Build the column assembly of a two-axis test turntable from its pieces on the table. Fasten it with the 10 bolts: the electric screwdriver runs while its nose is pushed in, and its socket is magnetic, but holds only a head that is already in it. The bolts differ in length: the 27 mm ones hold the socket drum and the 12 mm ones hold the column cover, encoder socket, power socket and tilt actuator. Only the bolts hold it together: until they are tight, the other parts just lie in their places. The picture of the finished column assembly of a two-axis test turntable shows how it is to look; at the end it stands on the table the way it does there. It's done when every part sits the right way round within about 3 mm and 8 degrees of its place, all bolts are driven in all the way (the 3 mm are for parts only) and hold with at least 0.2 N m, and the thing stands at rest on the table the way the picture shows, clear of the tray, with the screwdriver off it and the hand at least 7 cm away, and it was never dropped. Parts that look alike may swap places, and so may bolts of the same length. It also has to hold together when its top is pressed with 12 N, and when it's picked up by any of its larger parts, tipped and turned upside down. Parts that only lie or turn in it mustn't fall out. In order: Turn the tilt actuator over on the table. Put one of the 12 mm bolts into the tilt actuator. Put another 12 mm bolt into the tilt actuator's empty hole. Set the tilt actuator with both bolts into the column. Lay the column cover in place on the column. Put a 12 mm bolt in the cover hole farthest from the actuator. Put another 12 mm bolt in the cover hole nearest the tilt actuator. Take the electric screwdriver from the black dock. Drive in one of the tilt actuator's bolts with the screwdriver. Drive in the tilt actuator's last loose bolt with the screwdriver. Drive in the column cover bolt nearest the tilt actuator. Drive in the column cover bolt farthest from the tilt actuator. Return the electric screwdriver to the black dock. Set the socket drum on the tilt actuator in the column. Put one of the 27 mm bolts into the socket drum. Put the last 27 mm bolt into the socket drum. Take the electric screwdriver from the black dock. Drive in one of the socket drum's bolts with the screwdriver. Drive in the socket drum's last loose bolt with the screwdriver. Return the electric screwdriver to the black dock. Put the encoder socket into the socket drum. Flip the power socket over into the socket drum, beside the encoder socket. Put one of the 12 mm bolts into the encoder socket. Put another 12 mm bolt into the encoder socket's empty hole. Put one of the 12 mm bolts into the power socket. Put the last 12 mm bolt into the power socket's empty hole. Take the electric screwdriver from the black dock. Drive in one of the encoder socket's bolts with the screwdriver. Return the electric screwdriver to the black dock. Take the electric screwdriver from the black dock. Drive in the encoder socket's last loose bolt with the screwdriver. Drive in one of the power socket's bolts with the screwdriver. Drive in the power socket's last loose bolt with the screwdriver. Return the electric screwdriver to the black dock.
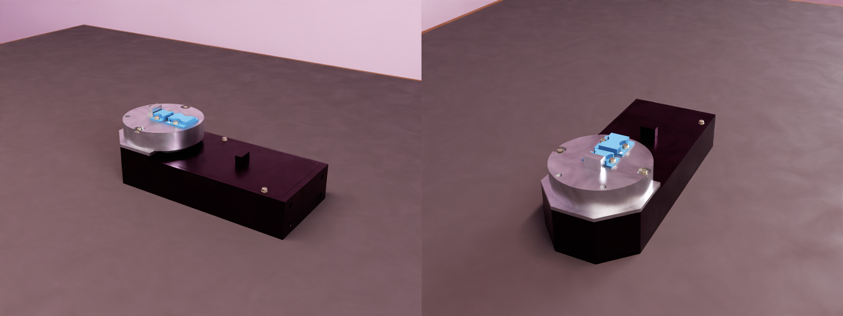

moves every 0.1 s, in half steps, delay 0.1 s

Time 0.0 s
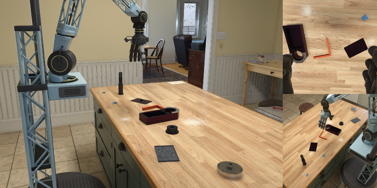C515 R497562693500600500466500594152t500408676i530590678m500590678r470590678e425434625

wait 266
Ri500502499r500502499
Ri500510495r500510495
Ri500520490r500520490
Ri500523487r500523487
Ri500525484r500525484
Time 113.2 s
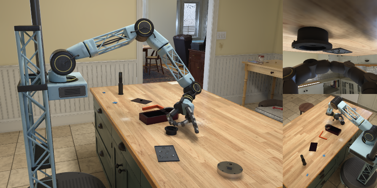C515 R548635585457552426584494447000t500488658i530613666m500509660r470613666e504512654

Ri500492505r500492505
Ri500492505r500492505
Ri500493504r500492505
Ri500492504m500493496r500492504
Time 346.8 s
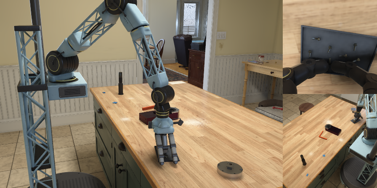C515 R526648535500600500518500402004t500485658i530624657m500513660r470625657e478478568

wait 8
Rt500504500m500497500
Rt500505500m500495500
Rt500505500
Rt500500499m500499500
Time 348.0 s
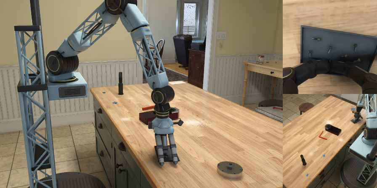C515 R526648535500600500518500402000t500488658i530624657m500510660r470625657e478479568

Rt500501498i500497503m500498498r500497503
Ri500494505r500495504
Rt500502499i500493506m500497499r500494505
Rm500497499r500493506
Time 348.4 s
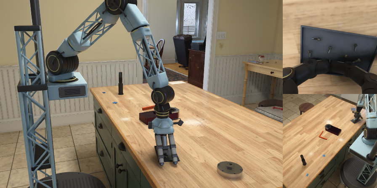C515 R526648535500600500518500402000t500487658i530621661m500510660r470621659e478479568

R500498500i500495504
R500496500i500496503r500495504
R500494500r500496503
R500492500i500498501
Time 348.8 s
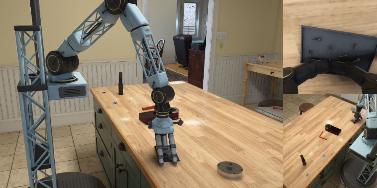C515 R526648535500600500518500402000t500487658i530615665m500510660r470615665e478478568

R500490500
R500490500
R500492500
hold
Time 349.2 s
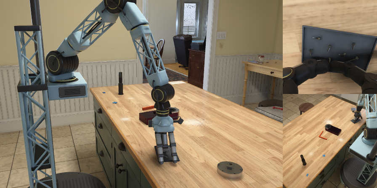C515 R526646535500600500518500402000t500487658i530613666m500510660r470614666e478477568

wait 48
R498498501
R498494504
R497488514500502504500
R496482528501508509500
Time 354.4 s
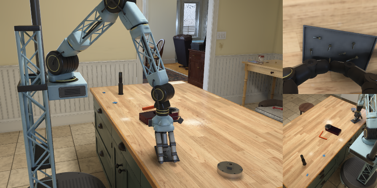C515 R526645536500600500518500402000t500487658i530613666m500510660r470614666e477476569

R495480545498512513500
R489480566498516520500m500497498
R489480585499520524500i500499501
R490482593500524526500
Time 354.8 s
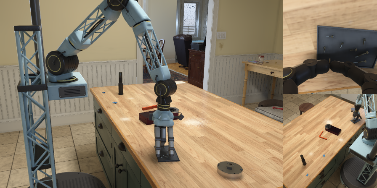C515 R524641544491600500510501400000t500487658i530613666m500510660r470614666e480474580

R487484597499524529500
R484488597502524529500
R483490595503524531500e527518551
R482492593504526530500
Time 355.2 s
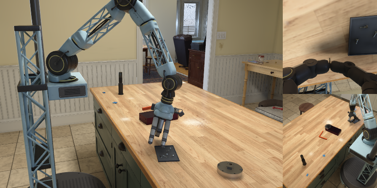C515 R521638564473596503492501400000t500487658i530613666m500510660r470614666e486475597

R485490594506526529500
R486488596509526530500
R486488596511524529500
R483490595511524529500
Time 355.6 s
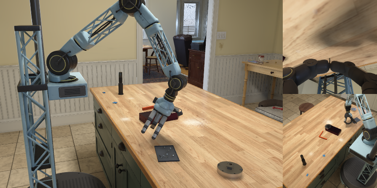C515 R517635584455588513473500404000t500487658i530612667m500510660r470614666e491478605

R481488594512526528500
R481488594514526527500
R482486593516526526500
R485486594516526526500
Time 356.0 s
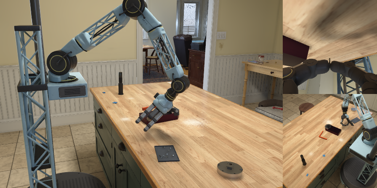C515 R513632604443577528456500410000t500487658i530612667m500510660r470613666e494482609

R485486594517526524500e513522490
R483488595519526523500
R481488594519526523500
R481488591521526522500
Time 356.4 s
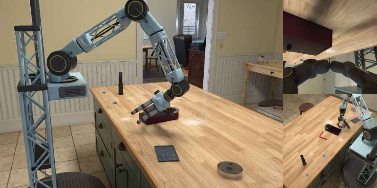C515 R510629625438563547441501420000t500487658i530612667m500510660r470613666e496486609

R483490583519524519500
R487496567517520516500
R489500551512516512500
R496504531507510507500
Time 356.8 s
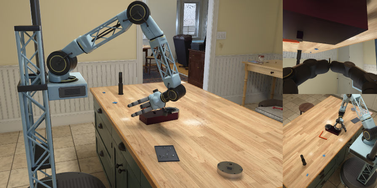C515 R506627642439548563429500430000t500487658i530612667m500510660r470613666e499490608

R498506515505506504500
hold
hold
hold
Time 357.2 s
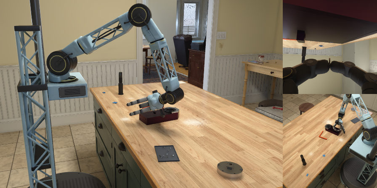C515 R505628647440543567425500434000t500487658i530612667m500510660r470613666e500492608

hold
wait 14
R500502500
R499504498
R499508498
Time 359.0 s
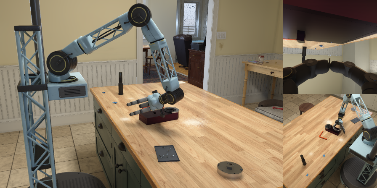C515 R505628647440543568425500434000t500487658i530612667m500510660r470613666e500492607

R499514498
R499518498
R499522498
R499522498
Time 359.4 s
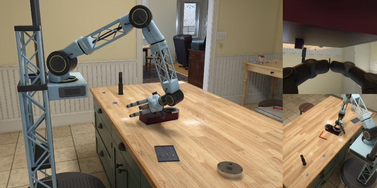C515 R505630646440543568425500434000t500487658i530612667m500510660r470613666e501494607

R500518500
R500512500
R500510500
R500508500
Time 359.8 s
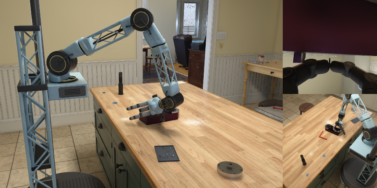C515 R505634646440543568425500434000t500487658i530612667m500510660r470613666e503498607

hold
R498502501
R500504500
R500504500
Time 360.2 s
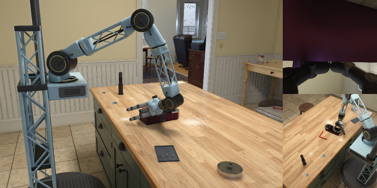C515 R505635646440543568425500434000t500487658i530612667m500510660r470613666e503498607

R500502500
hold
R498500501
hold
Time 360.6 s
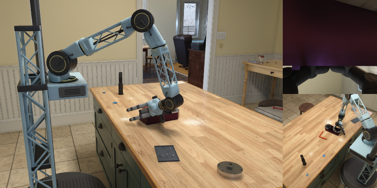C515 R505636646440543568425500434000t500487658i530612667m500510660r470613666e503499607

R497500502
hold
R501502502
hold
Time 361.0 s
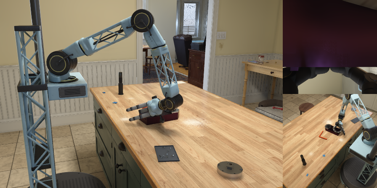C515 R505636647440543568425500434000t500487658i530612667m500510660r470613666e503499607

R502502499
hold
hold
hold
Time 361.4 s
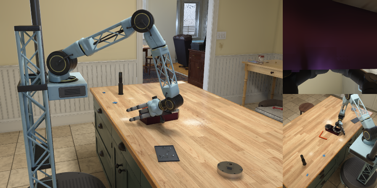C515 R505636646440543568425500434000t500488658i530612667m500510660r470613666e504499607

Rm500497499
hold
hold
hold
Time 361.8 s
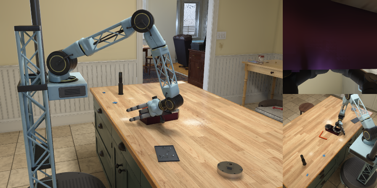C515 R505636646440543568425500434000t500488658i530612667m500510660r470613666e504499607

hold
hold
hold
hold
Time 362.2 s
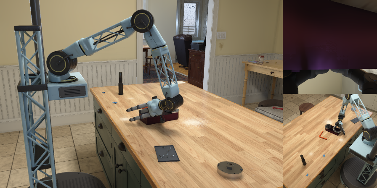C515 R505636646440543568425500434000t500488658i530612667m500510660r470613666e504499607

hold
R502500499
hold
R501500497
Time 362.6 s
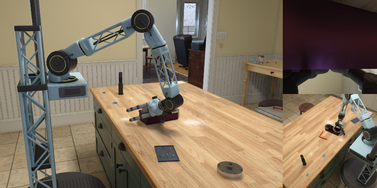C515 R505636646440543568425500434000t500488658i530612667m500510660r470613666e504499607

R501500497
hold
R502502499
hold
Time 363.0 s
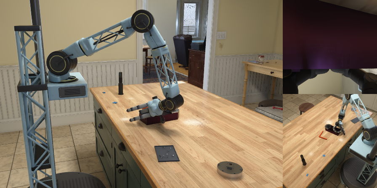C515 R505636646440543568425500434000t500488658i530612667m500510660r470613666e504499606

hold
hold
hold
hold
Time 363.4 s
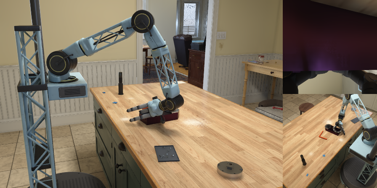C515 R506637646440543568425500434000t500488658i530612667m500510660r470613666e504500606

hold
hold
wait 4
Rt500501500m500499499
Rt500499500m500499500
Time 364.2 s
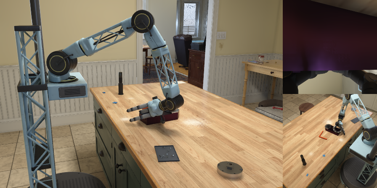C515 R506637646440543568425500434000t500488658i530612667m500510660r470613666e504500606

Rm500501500
hold
Rt500498500m500502500
Rt500497500i500505496m500503500r500505497
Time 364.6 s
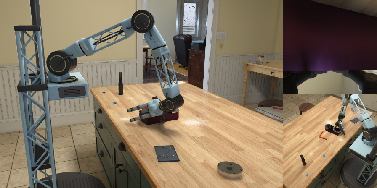C515 R506637646440543568425500434000t500487658i530612667m500510660r470613666e504500606

Ri500508494r500507494
Ri500509493r500508493
R500498500i500508494r500507494
R502492499i500505496
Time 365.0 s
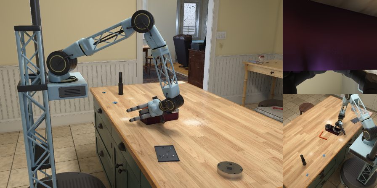C515 R506637646440543568425500434005t500484658i530619662m500513660r470619662e504500606

R502484499
R500478500i500501499r500501499
R498478501
R498482501
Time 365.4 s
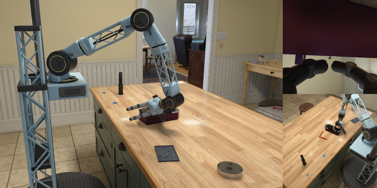C515 R506634646440543568425500434006t500484658i530624657m500513660r470624657e503497607

R499488498i500502498
hold
hold
hold
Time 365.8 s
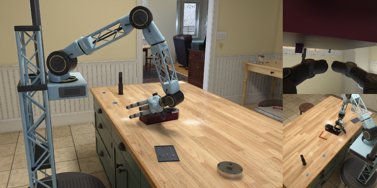C515 R506631646440543568425500434006t500484658i530623659m500513660r470624657e502495607

hold
hold
hold
hold
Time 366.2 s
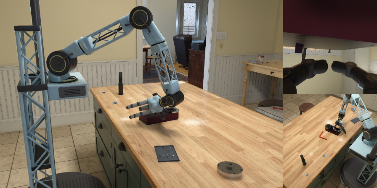C515 R506631646440543568425500434006t500484658i530623659m500513660r470624657e502495607

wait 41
R500496500499500498500
R501490497498498497500t500501500
R502486492494496494500
R503484486489494490500
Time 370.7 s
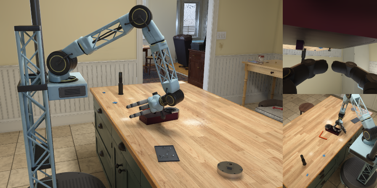C515 R506630645440545567426501433005t500484658i530623659m500513660r470624657e501494607

R505486481483490484500
R506492475479488478500
R505496471477486474500
R508498467475486475500
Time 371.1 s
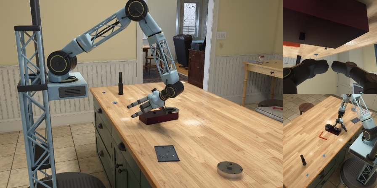C515 R507628640443560556431502428005t500485658i530623659m500513660r470624657e496485612

R508498467474486474500
R507502465475486471500
R503502467475484471500
R504502469477484470500
